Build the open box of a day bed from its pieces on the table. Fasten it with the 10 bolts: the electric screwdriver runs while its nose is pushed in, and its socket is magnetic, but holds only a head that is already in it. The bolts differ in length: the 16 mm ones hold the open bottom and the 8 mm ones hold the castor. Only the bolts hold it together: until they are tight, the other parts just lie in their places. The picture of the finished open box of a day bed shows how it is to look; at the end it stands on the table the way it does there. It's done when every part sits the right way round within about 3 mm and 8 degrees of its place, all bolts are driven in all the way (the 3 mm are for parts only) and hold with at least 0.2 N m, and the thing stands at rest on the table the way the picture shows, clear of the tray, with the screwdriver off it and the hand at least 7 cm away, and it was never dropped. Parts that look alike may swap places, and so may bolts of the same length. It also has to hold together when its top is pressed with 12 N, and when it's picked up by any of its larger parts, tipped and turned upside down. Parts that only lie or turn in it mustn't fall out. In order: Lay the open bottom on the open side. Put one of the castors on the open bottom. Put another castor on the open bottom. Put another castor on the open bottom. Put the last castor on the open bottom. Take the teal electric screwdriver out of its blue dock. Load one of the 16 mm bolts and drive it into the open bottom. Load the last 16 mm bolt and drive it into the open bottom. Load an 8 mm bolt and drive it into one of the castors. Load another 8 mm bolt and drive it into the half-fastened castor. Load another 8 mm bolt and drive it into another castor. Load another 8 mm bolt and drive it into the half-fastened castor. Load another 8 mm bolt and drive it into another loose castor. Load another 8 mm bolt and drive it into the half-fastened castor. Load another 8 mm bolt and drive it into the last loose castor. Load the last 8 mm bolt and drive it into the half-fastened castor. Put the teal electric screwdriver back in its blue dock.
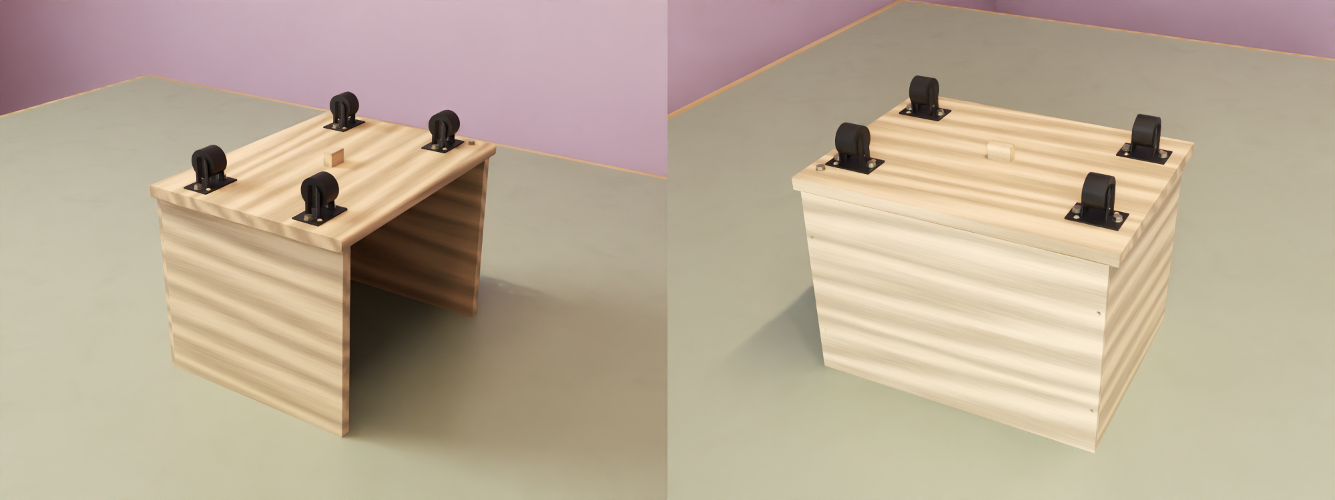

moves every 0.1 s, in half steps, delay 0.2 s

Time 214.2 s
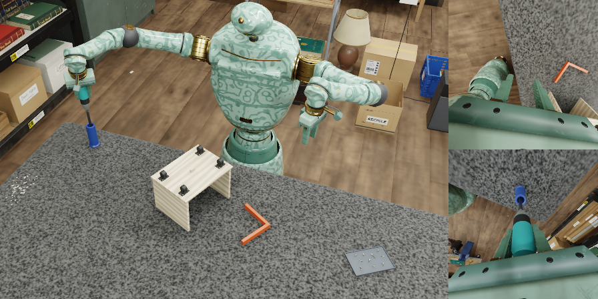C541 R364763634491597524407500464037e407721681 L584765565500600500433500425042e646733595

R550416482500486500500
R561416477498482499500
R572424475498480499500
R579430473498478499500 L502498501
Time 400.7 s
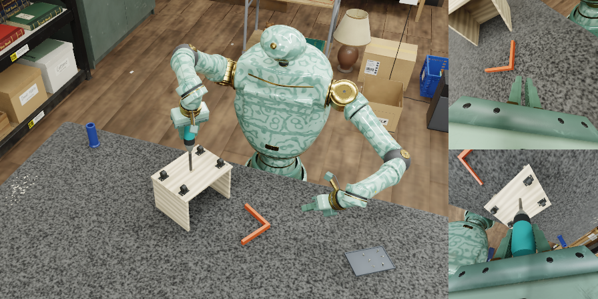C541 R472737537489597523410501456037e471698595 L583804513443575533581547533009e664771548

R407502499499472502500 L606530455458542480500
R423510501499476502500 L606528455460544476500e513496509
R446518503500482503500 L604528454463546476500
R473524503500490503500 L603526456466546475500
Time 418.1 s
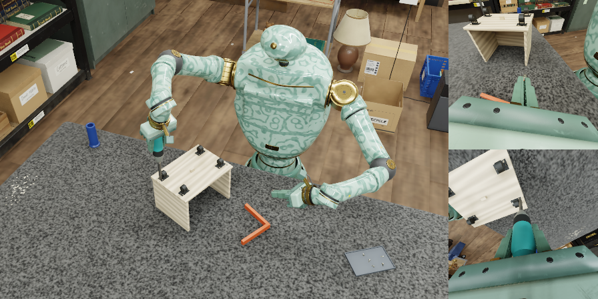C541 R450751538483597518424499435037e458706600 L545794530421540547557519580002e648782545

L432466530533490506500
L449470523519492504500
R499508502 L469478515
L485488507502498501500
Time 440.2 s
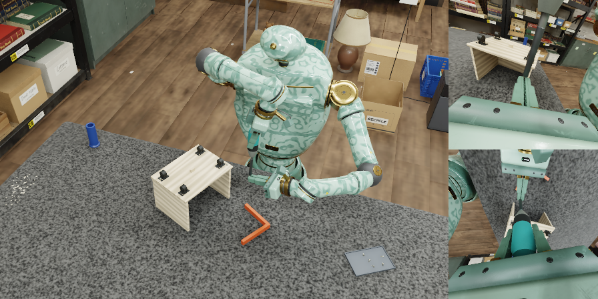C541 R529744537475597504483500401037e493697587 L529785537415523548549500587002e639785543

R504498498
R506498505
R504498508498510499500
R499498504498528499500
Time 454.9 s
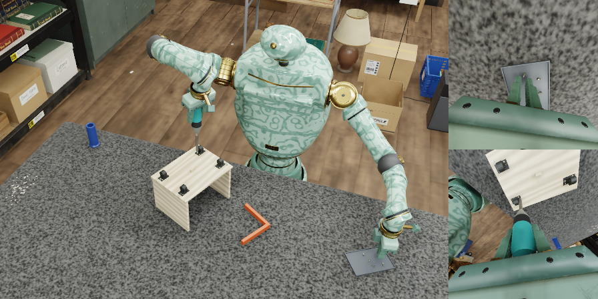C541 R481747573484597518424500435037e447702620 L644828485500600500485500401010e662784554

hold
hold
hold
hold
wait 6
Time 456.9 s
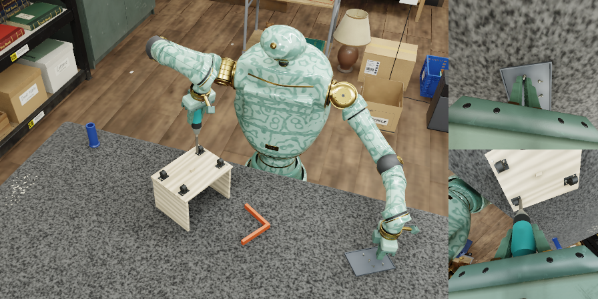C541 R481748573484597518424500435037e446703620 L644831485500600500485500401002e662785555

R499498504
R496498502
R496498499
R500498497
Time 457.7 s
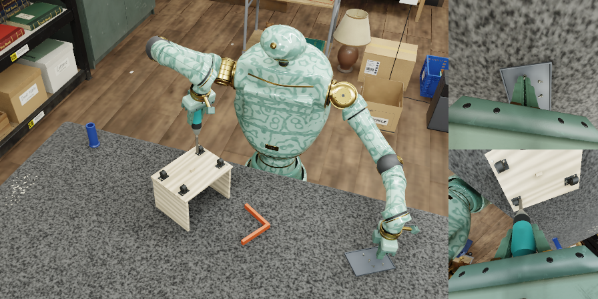C541 R481749573484597519424500435037e446703620 L644831485500600500485500401002e662785555

R499498502
R499498502
hold
hold
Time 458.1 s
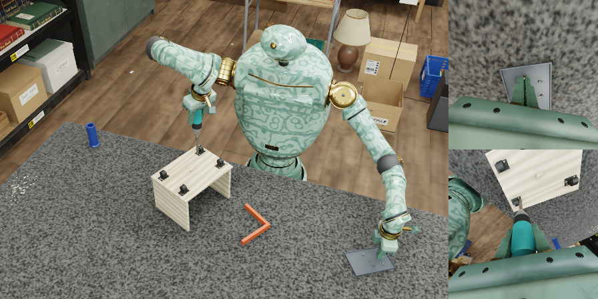C541 R481749573484597518424500435037e446704620 L644831485500600500485500401002e662785555

hold
hold
hold
hold
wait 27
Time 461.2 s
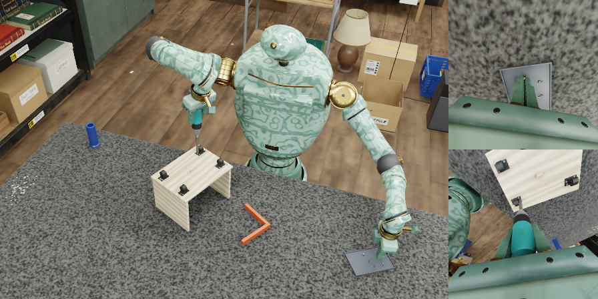C541 R481749573484597518424499435037e446704620 L644831485500600500485500401002e662785555

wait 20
R502500501
R502504501
R500508500
R500512500
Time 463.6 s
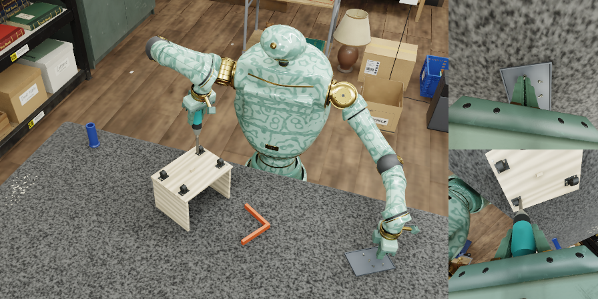C541 R481750573484597518424499435037e446704620 L644831485500600500485500401002e662785555

R500514500
R500512500
L500494500
R499510502 L497486500500498500500
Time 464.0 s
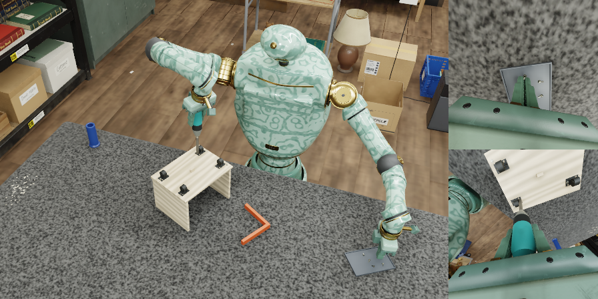C541 R481751573484597518424499435036e445705620 L644831485500600500485500401002e661785555

L486474505500492503500
R497510500 L475464511505484506500
L453460521511468513500
L432460530517454517500
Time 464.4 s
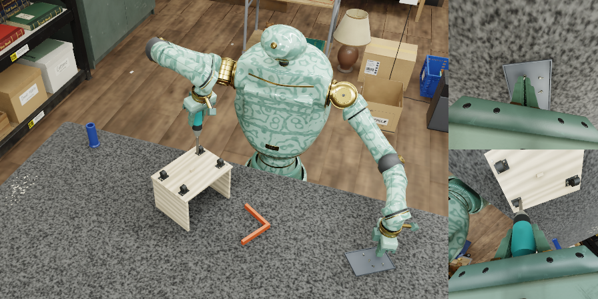C541 R481751573483597518424499435037e445705620 L642826487498600501491500400002e663783554

L413466539524440522500
L402468543528432523500
L395470547532428523500e499490492
R499510502 L393470549538428522500
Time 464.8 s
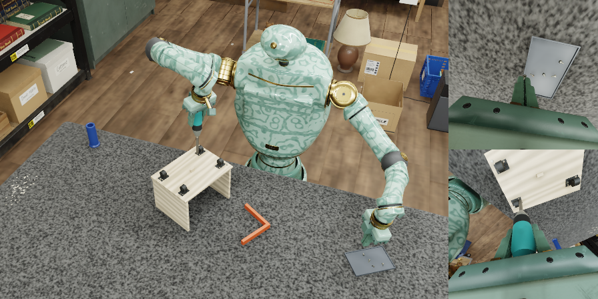C541 R481751573484597518424499435037e445705620 L625819494482598511530516406002e664779552

L392468548542430520500
L396466546546432515500
R497510500 L395466547549434513500
L395466547552436513500e485508494
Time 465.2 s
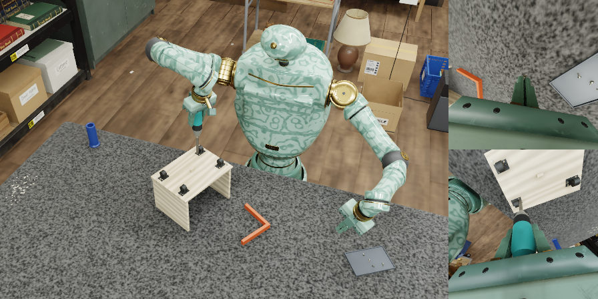C541 R481751573483597517424499435037e445705620 L603813504461589523567544440002e663777550

L395466547556440511500
L395466547560442509500
L396464546561444507500
L396464546565448505500
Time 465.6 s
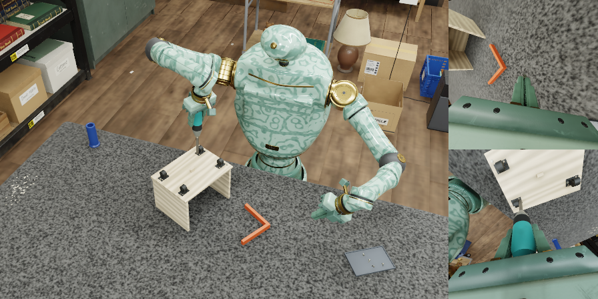C541 R481751573484597518424499435037e445705620 L581806514443574535578562495002e659779548

L396464546568452505500e466522493
L396464546570456501500
R500510500 L398464545572460500500
L398462545574464499500
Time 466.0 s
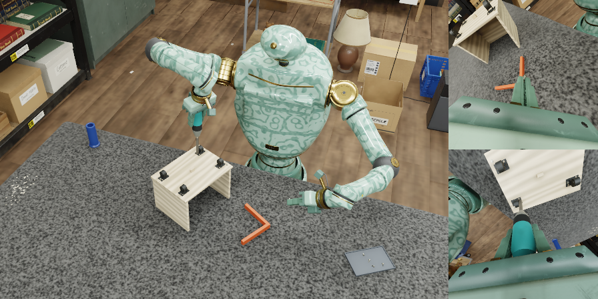C541 R481751573484597518424499435037e445705620 L559799523428554543569552550002e653782547

L402462543573468498500
R497510500 L409464541567474496500
L423464536551482497500
L437466529537488500500
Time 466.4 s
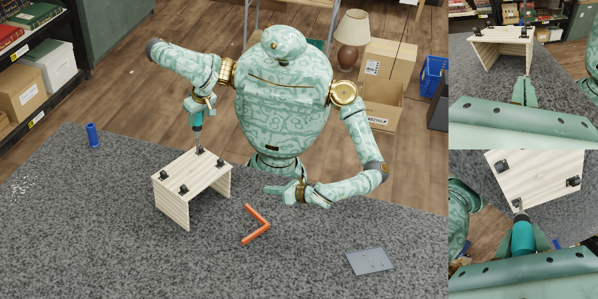C541 R481751573483597518424499435037e445705619 L539791532419532548555515582002e644786545

L457474518522492501500
L476482510e484508501
L490492503
R499510502 L497498500
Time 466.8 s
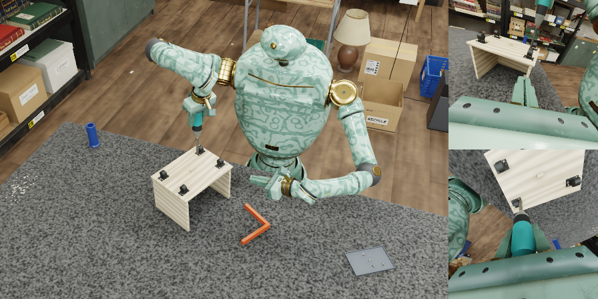C541 R481752573484597518424499435037e445705619 L530785537416524548550500587002e638787544

hold
hold
hold
hold
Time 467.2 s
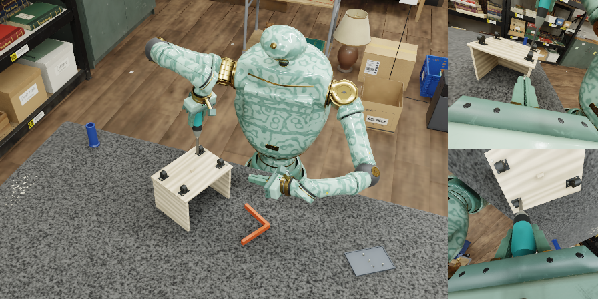C541 R481752573483597517425499434037e445705620 L529785537416524548550500587002e638788544

hold
hold
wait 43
R496476499
R495432496
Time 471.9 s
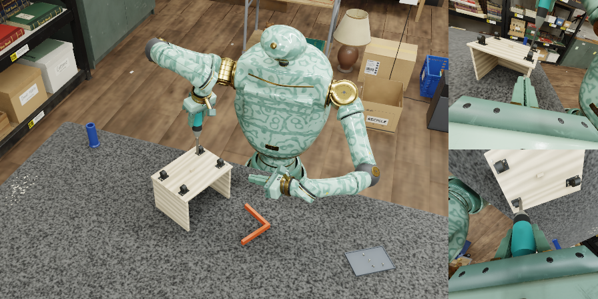C541 R481752573484597517424499435037e445705620 L529785537416524548550500587002e638788544

R500424497
R510450497500498500500
R521476485500492500500
R534482473500486500500
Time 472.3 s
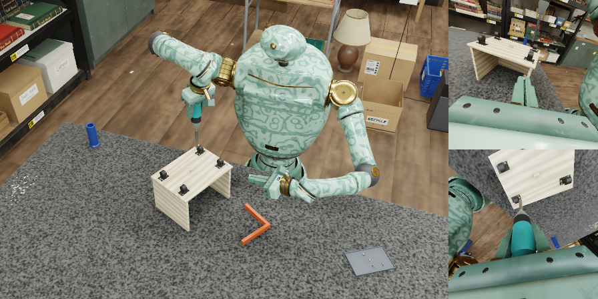C541 R481740572484597518425500434037e449698621 L529785537416524548550500587002e638788544

R554484460499476502500
R571490450499470502500
R581496442500466500500
R584498437498464499500
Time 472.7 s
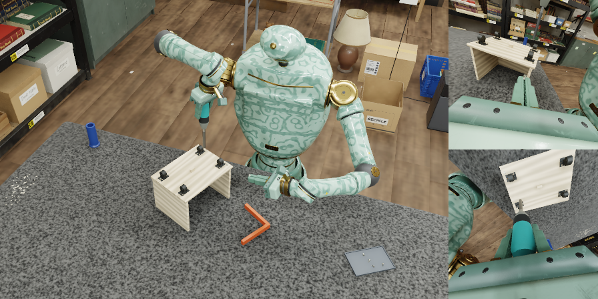C541 R491737564481597515436499423037e458694612 L529785537416524548550500587002e638788544

R584500437498464499500
R583500439498462499500 L500498503
R582500441500462500500
R580500440498464499500
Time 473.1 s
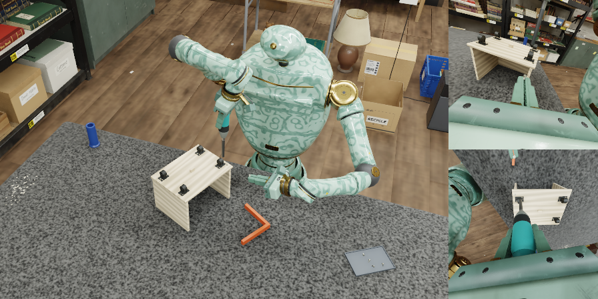C541 R507737553478597511455500411037e469693602 L529785537416524548550500587002e638788544

R572502448498470499500
R558502458497476500500
R540504472497482500500
R523506485
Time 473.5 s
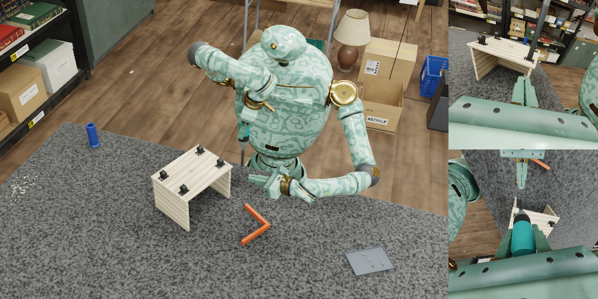C541 R524738540476597505479500402037e489693591 L529785537416524548550500587002e638788544

R509506494500496500500
R502502497
hold
hold
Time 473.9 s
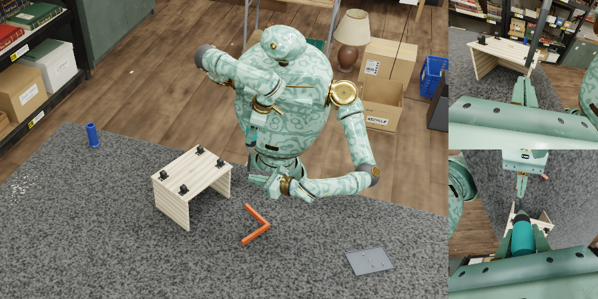C541 R527740538476597504484500401037e492695589 L529785537416524548550500587002e638788544

R500498503
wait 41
R503500502
R507502500
R508508499
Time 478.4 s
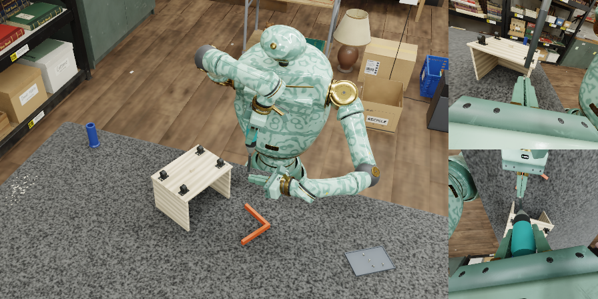C541 R527740537476597503484499401037e492695589 L529785537416524548550500587002e638788544

R508510499
R504510501
R502508501
R500506500
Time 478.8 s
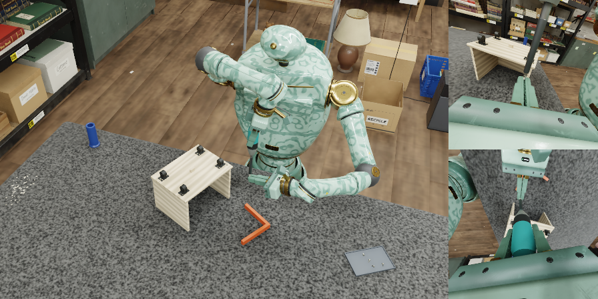C541 R528742537476597503484499401037e493696588 L529785537416524548550500587002e638788544

hold
R502498501
R505498504
R501498506
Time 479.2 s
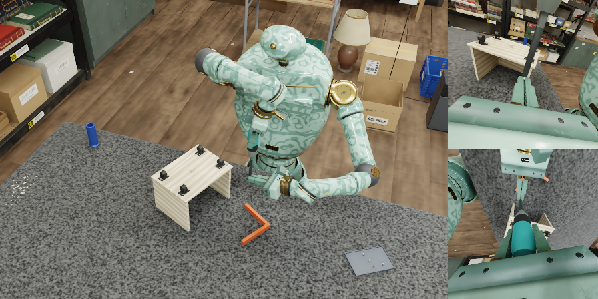C541 R528744537476597503484500401037e492697587 L529785537416524548550500587002e638788544

R496498505
R497498500
R501498496
R506498499 L502498501
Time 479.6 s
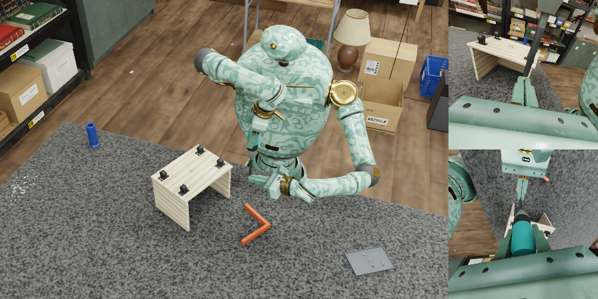C541 R528744537476597503484499401037e492697587 L529785537416524548550500587002e638788544

R506498505
R503498507498514499500
R499498504500532497500
R500500503500546497500
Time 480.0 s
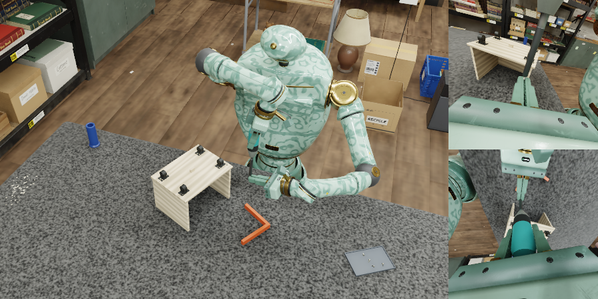C541 R529744537475597504483499401037e493697587 L529785537416524548550500587002e638788544

R502498504501556498500e503514490
R504498505500562500500
R504498505498568499500
R504498505498572499500
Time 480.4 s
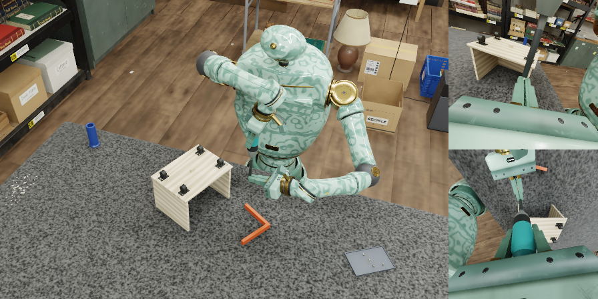C541 R529744537479597513444500417037e494699585 L529785537416524548550500587002e638787544

R505498504500572497500
R505498504500572500500
R506498502500572500500
R503498502498566499500
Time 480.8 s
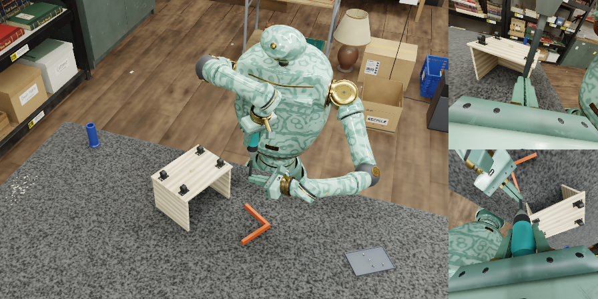C541 R530744538489597522410499456037e493702583 L529785537416524548550500587002e638787545

R503498502498560499500
R502498501500552500500
R503498500500544500500
R503498500500532500500
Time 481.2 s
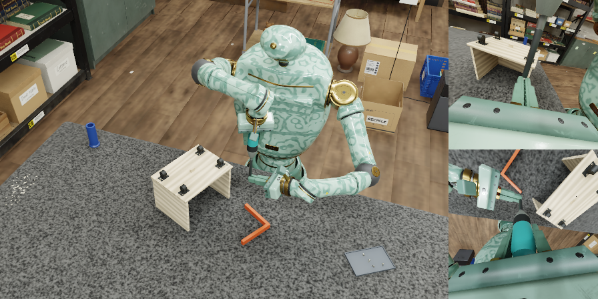C541 R530744538499597524400500499037e489705582 L529785537416524548550500587001e638787544

R502498501500520500500
R502498501498510499500
hold
hold
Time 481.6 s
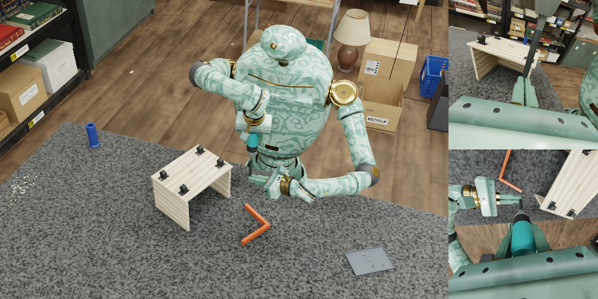C541 R531744538504597524401500516037e487707582 L529785537416524548550500587002e638787544

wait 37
R500496503
hold
R499494502500488500500
R499496502500470500500
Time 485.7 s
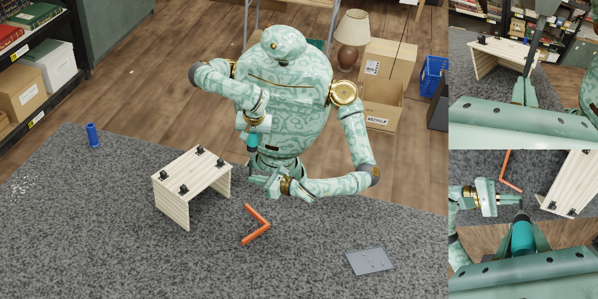C541 R531744538504597524401500516037e486707582 L529785537416524548550500587002e638787544

R499496502499460502500
R499496502499458502500
R499496502500470500500
hold
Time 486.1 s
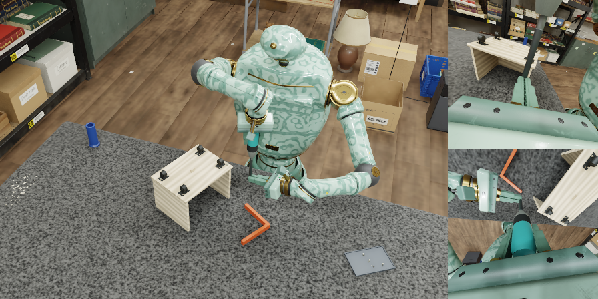C541 R530744538497597524400500491037e490704583 L529785537416524548549500587001e638787545

hold
hold
hold
hold
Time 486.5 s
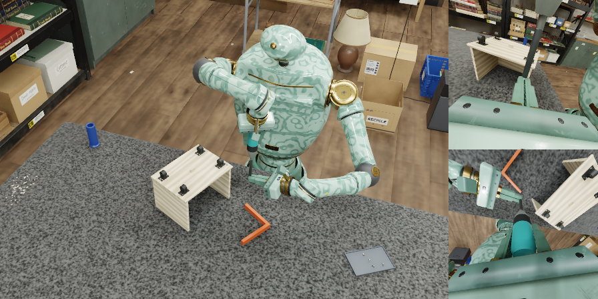C541 R530744538496597524401500485037e490704583 L529785537416524548550500587001e638787545

hold
hold
hold
hold
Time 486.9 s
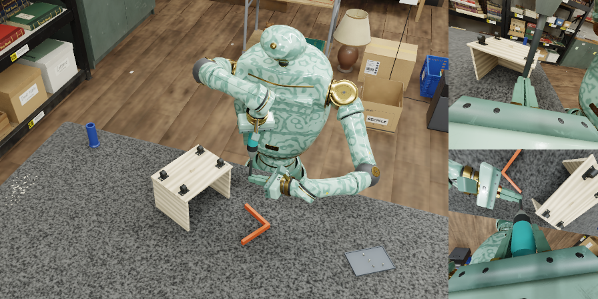C541 R530744538496597524401500485037e490704583 L529785537416524548550500587001e638787545

hold
hold
L499500502500500500515
L499500502500500500510
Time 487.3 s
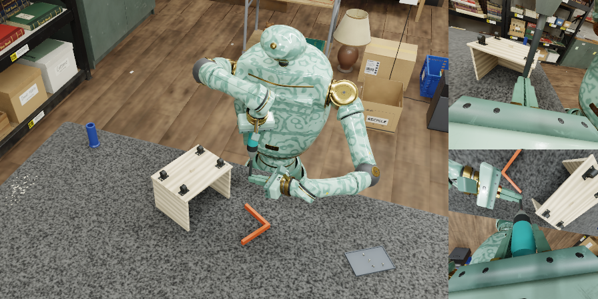C541 R530744538496597524401500485037e490704583 L529785537416524548550500587001e638787545

hold
L502498501
hold
R499488502
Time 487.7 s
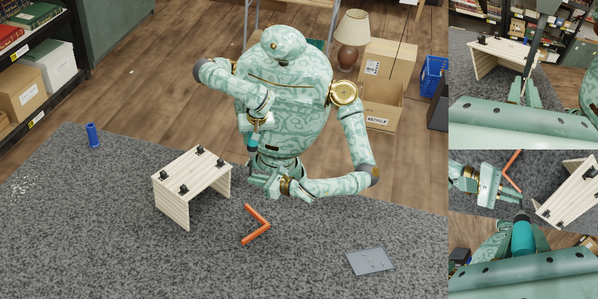C541 R530744538496597524401500485037e490704583 L529785537416524548550500587011e638788545

R495480506498498499500 L502500501
R486474517498494499500 L507502497
R471472531500488500500 L516506492498500499500
R452476547500482500500e443484531 L532514483491502499500
R435484559499478502500 L549522476484504498500
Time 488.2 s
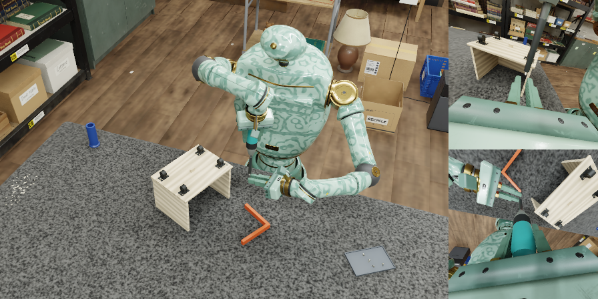C541 R529741539496597523401500484037e489702584 L530786536416524548550500587011e638788545

R427492568500474500500 L565526465472508495500
R425494574500472500500 L576528456460512491500
R425494574500470500500 L585530450451516489500
R423496573502470501500 L591532449447520489500
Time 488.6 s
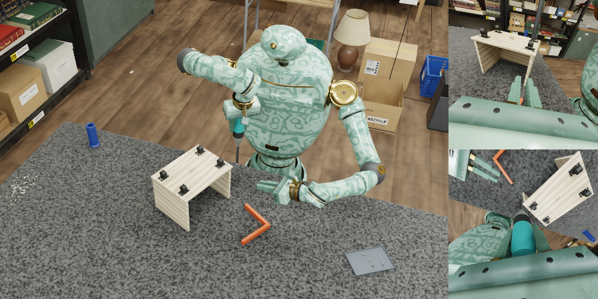C541 R514738552492597522406500466037e470698596 L541791530418533547553512584011e646784545

R423496573502472501500 L593532449448524487500
R426498572500472500500 L595532447449526485500
R433502565500474500500 L595530447449528485500
R442510557502478501500 L595530447450532484500
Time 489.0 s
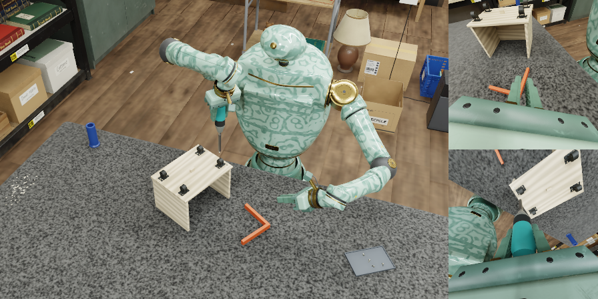C541 R498738568487597519415499447037e455698612 L561798519429556542566535566011e654777545

R456518540502484501500 L596532446451534482500e514484498
R474524523500490500500 L593530446454536482500
R487526508 L596530446458538480500
R495524504 L599528445459540478500
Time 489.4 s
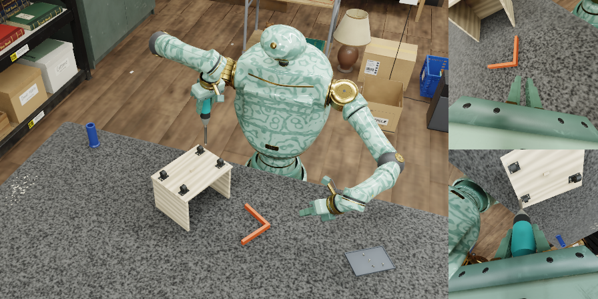C541 R487742578485597517424499436037e447701622 L580805508444577532582545534011e658774545

R499518502 L595528447462540478500
R500512500 L595530447463542476500
L596528446464544474500
L597526444467544474500e499506502
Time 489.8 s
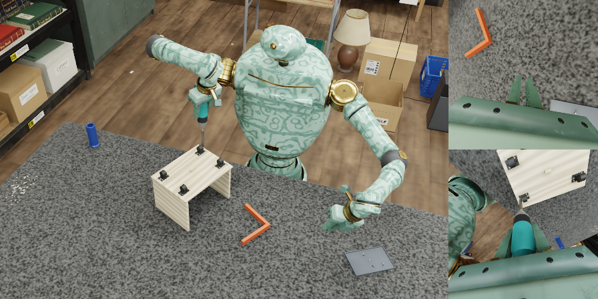C541 R486747578484597517424499435037e445703621 L601811496465591522593537497011e659771545

L596526446471544472500
L591530449475542472500
L577534454480536476500
L559538466484528481500
